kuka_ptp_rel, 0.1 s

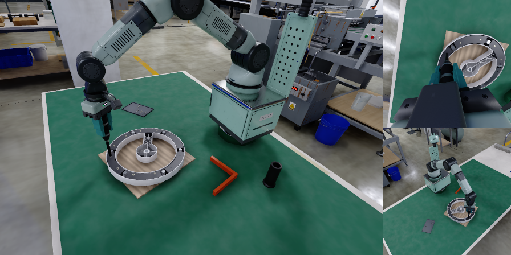R joints 1 53 -4 75 3 51 48, 591 -67 172, 0 -1 -100, -81 -59 0, 29. Camera 659 572 616, -45 -68 -58, -85 52 6

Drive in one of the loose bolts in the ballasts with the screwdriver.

PTP_REL {A1 0.03, A2 0.01, A3 0.00, A4 0.07, A5 0.00, A6 -0.08, A7 -0.03}
GRIP(0.0)
